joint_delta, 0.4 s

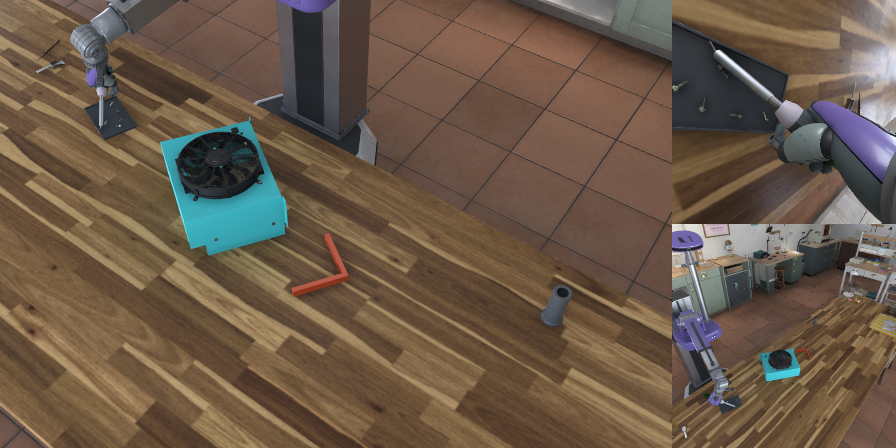R joints 12 77 144 -21 -89 39, 572 -164 30, -62 20 -76, 37 -78 -51, 0, tips 35 63 103, 19 32 75, 6 29 74, -8 27 69, -19 29 64. Torso joints 650. Base. Camera 1492 1259 1344, -51 -37 -77, -59 81 0

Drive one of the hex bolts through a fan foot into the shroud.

R483502503504494516500t499502499i500499498m500501500r500500500l502500492 B500500500
